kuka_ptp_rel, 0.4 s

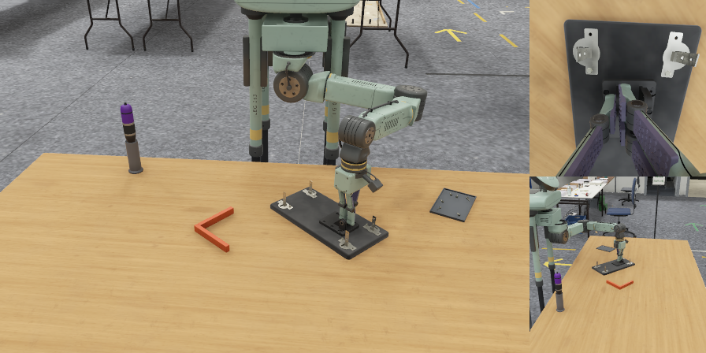R joints -79 86 84 114 -89 -97 99, 643 172 46, 0 0 -100, 73 -69 0, 2. Torso joints 612. Base. Camera 1743 63 788, -86 -9 -50, -10 100 -1

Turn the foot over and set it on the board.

GRIP(0.0)
